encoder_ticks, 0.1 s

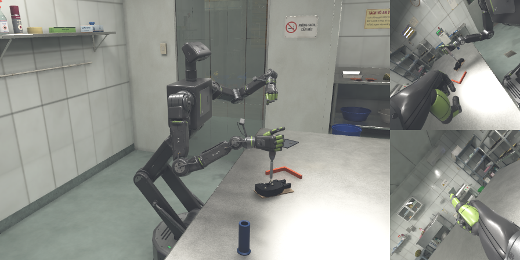R joints 7 20 -6 118 2 -26 107, 558 -194 264, 71 70 5, 69 -72 10, 0, tips 66 95 80, 22 40 72, 5 39 72, -11 37 70, -28 42 72. L joints 41 63 -12 100 115 -95 -48, 404 303 286, 4 -21 -98, -17 96 -21, 4, tips 18 -33 106, 18 -61 108, 7 -44 74, -10 -41 66, -21 -39 60. Torso joints 396. Base. Camera 695 -1679 749, -35 89 -30, 93 36 -2
2123,2276,1976,3388,2070,1751,3262,0,66,95,80,22,40,72,5,39,72,-11,37,70,-28,42,72,2519,2763,1915,3184,3357,969,1507,4,18,-33,106,18,-61,108,7,-44,74,-10,-41,66,-21,-39,60,396,0,0,2048

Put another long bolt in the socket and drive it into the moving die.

2119,2281,1978,3391,2072,1751,3262,0,64,95,80,22,41,69,5,40,68,-11,38,66,-28,42,70,2519,2763,1915,3184,3357,969,1507,3,17,-34,106,19,-60,108,7,-44,74,-10,-41,67,-21,-39,60,396,0,0,2048
